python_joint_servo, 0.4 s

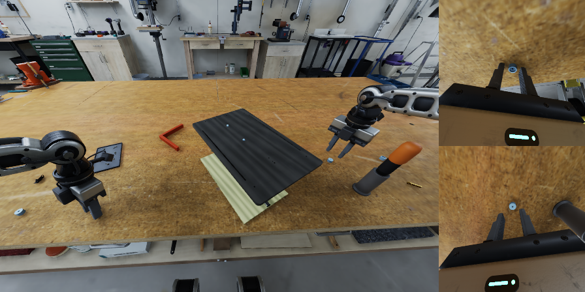R joints 105 58 -123 70 -75 73 -113, 497 -446 56, 0 0 -100, -86 -51 0, 32. L joints 102 71 -122 115 -92 84 14, 322 353 16, -23 13 -97, -49 -87 0, 32. Torso joints 313. Base. Head -2 42. Camera 124 -3 432, 74 -3 -67, -3 -100 0
right.servo_j([1.834, 1.012, -2.154, 1.225, -1.307, 1.282, -1.973])
right.gripper.move(0.032)
left.servo_j([1.778, 1.245, -2.127, 2.012, -1.602, 1.472, 0.244])
left.gripper.move(0.032)
torso.move(0.313)
base.move(0.000, 0.000, 0.000)
head.move(-0.034, 0.734)

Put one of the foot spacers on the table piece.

left.servo_j([1.779, 1.247, -2.127, 2.016, -1.603, 1.474, 0.246])
left.gripper.move(0.000)
head.move(-0.035, 0.734)
